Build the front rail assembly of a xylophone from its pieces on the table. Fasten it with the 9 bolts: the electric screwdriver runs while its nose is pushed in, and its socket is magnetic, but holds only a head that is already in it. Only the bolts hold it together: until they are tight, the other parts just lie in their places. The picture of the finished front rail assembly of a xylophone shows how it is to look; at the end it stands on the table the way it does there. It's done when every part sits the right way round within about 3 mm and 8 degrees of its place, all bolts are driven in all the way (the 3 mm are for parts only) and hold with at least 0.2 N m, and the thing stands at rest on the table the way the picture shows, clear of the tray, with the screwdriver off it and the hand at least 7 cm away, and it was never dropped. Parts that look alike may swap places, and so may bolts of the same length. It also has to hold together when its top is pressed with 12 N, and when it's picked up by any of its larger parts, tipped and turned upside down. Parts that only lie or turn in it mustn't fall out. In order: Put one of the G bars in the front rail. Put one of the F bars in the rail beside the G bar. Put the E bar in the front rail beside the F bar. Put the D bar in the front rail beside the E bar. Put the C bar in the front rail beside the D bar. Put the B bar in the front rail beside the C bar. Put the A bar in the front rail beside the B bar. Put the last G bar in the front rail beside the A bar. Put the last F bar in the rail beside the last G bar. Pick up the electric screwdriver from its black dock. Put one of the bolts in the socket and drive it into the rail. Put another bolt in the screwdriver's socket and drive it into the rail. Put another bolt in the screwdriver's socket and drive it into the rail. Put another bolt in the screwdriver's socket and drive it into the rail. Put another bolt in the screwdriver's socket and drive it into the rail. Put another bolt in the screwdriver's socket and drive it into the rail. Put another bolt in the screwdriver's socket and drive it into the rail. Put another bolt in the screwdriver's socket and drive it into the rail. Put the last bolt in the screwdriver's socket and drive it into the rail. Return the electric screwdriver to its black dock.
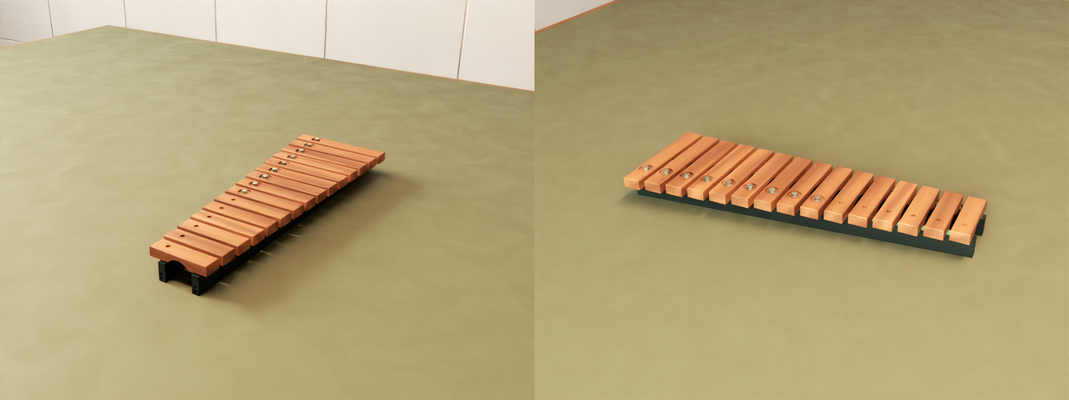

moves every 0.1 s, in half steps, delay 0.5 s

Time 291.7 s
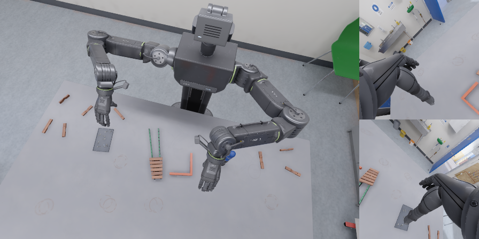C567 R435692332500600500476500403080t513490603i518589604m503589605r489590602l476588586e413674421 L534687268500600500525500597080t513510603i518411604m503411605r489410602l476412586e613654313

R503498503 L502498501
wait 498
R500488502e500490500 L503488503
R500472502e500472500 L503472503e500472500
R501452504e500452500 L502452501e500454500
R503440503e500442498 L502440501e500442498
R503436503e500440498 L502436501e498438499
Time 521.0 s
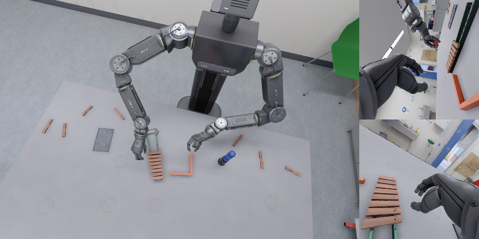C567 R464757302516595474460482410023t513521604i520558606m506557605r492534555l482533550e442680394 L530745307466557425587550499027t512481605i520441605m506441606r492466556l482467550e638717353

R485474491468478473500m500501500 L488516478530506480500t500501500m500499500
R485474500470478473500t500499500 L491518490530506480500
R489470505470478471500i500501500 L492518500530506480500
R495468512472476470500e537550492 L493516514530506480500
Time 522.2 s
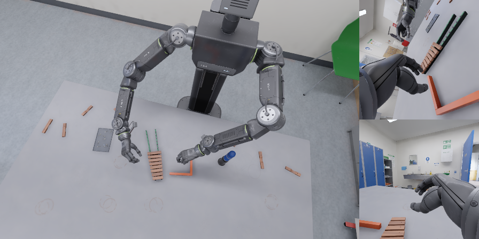C567 R461740296569551449478448418028t512519605i520560606m506560605r492534555l482533550e451708406 L520756296484594470598519506032t512483604i520438605m506438606r492466556l482467550e603668324

R529450623495466487500t500499500 L503508545518504489500
R530452618498466490500 L505504526511502493500
R528456610498468492500t500499500i500501500 L503502514
R524464593500474494500
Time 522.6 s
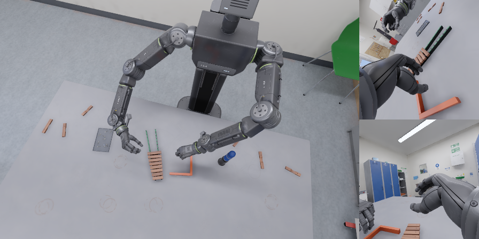C567 R462732308585534459485442420031t512518605i520561606m506561605r492534555l482533550e450708410 L520760306493599488600508504033t512483604i520438605m506438606r492466556l482467550e596664325

R520474571499480496500
R513486544
hold
hold
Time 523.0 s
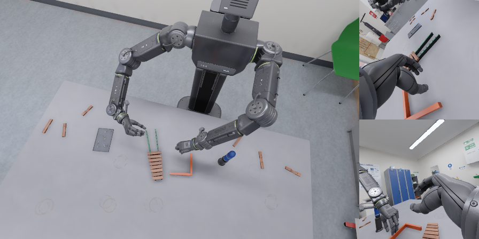C567 R467723329593526476496441420032t512517605i520562606m506562606r492534555l482533550e444702424 L520762315500600499600500502033t512484604i520437605m506438606r492466556l482467550e592663326

hold
hold
hold
hold
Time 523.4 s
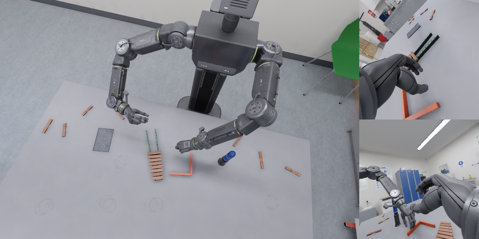C567 R470718342596524487504440420033t512516605i520563606m506562606r492534555l482533550e440695432 L520762315500600500600500502033t512484604i520437605m506438606r492466556l482467550e591663326

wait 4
B502495495
B504487488
B506479480
B508471472
R495500503 B511462464
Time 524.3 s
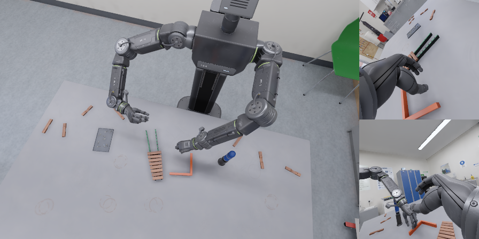C567 R470718343597523488505440420033t512516605i520563606m506562606r492534555l482533550e440695432 L520762315500600500600500502033t512484604i520437605m506438606r492466556l482467550e591663326

B513455457
B514450452
B515446448
B515442444
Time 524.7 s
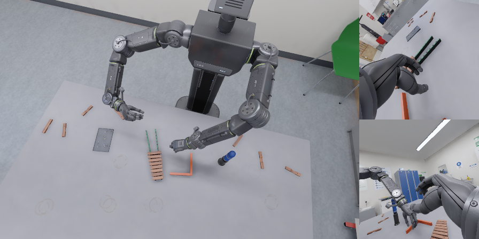C567 R461718347596524484501440420033t512516605i520563606m506562606r492534555l482533550e436695436 L509762317500600500600500497033t512484604i520437605m506438606r492466556l482467550e583663325

B516439442
B516437441
B517437441
B516439441
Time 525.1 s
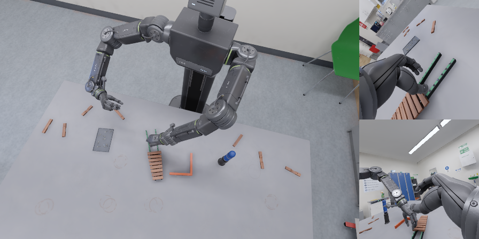C567 R434718359594523473492440420033t512516605i520563606m506562606r492534555l482533550e418695451 L479762323500600500599500486033t512484604i520437605m506438606r492466556l482467550e551663323

B515442444
B514446448
B514450453
B513456458
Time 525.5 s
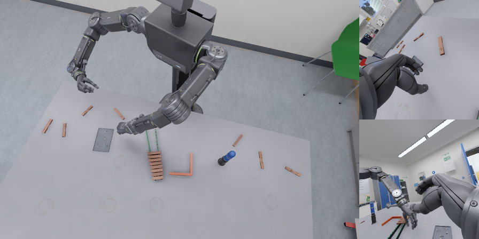C567 R393718387587523456477440423033t512516605i520563606m506562606r492534555l482533550e398695477 L430762343500600500595500468033t512484604i520437605m506438606r492466556l482467550e506663328

B511463464
B508471472
B506479480
B504488488
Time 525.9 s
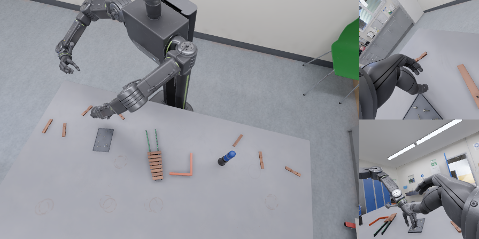C567 R363718416578523443465440428033t512516605i520563606m506562606r492534555l482533550e382695504 L393762366500600500588500453033t512484604i520437605m506438606r492466556l482467550e465662339

hold
hold
hold
hold
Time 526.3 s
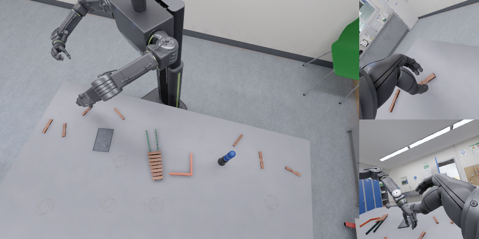C567 R347718435572523435458440432033t512516605i520563606m506562606r492534555l482533550e374695524 L372762383500600500583500444033t512484604i520437605m506438606r492466556l482467550e438663350

hold
hold
hold
hold
